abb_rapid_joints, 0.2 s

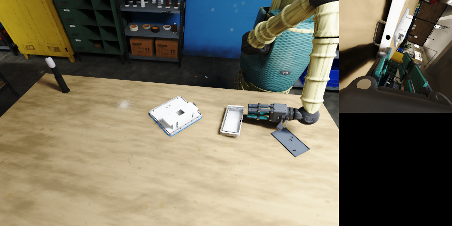R joints 141 -12 13 115 -59 -88 65, 605 -263 81, -17 -96 -23, 1 -23 97, 31. Torso joints 392. Base. Camera 1299 -559 750, -67 -12 -73, -17 99 -1
MoveAbsJ [141.1,-11.6,13.1,114.6,-59.4,-88.4,64.8], vmax, fine, tool0;
g_MoveTo 30.7;
Set_torso [392.4];
Set_base [0.0,0.0,0.0];

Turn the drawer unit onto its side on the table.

MoveAbsJ [138.3,-9.6,15.7,114.5,-57.9,-90.0,71.9], vmax, fine, tool0;
